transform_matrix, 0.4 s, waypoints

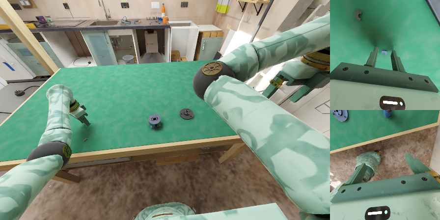R 395 -412 307, 0 0 -100, 0 -100 0, 110. L 593 413 29, 0 1 -100, 58 82 0, 36. Base. Camera 168 -9 553, 67 -7 -74, -11 -99 0
right matrix: 1.000 0.003 0.003 0.395 0.003 -1.000 0.001 -0.412 0.003 -0.001 -1.000 0.307; gripper: 0.110
left matrix: -0.817 0.576 -0.004 0.593 0.576 0.817 0.005 0.413 0.007 0.002 -1.000 0.029; gripper: 0.036
base: 0.000 0.000 0.000

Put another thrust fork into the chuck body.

left matrix: -0.817 0.576 -0.004 0.594 0.576 0.817 0.005 0.413 0.007 0.002 -1.000 0.026; gripper: 0.027
